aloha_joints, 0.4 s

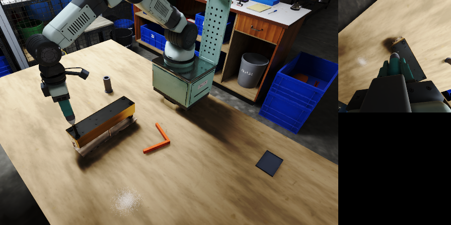R joints 0 44 -3 76 3 60 17, 579 -44 266, 0 0 -100, -34 -94 0, 32. Camera 754 585 790, -55 -48 -68, -69 72 4
[-0.007, 0.766, -0.054, 1.326, 0.045, 1.055, 0.296, 0.34]

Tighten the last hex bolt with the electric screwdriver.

[-0.008, 0.770, -0.053, 1.333, 0.046, 1.042, 0.298, 0.02]
